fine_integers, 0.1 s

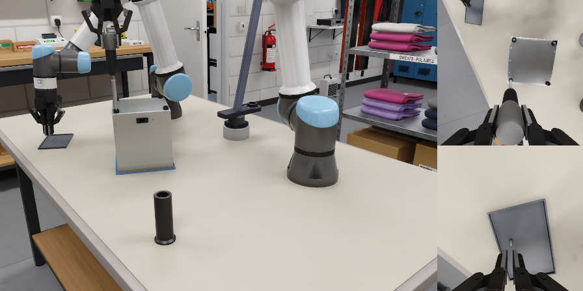R 577 -387 813, 9 4 -99, -72 70 -4, 8. L 490 33 1159, 1 1 -100, -94 34 -1, 34. Camera 964 1124 1275, -58 -74 -35, -79 62 0
57662,-38727,81251,-11871,27993,-47,753,48955,3334,115866,-17917,25627,-31,3373

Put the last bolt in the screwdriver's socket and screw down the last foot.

57648,-38582,80451,-11872,27992,-45,877,48955,3338,115766,-17911,25619,-47,2424
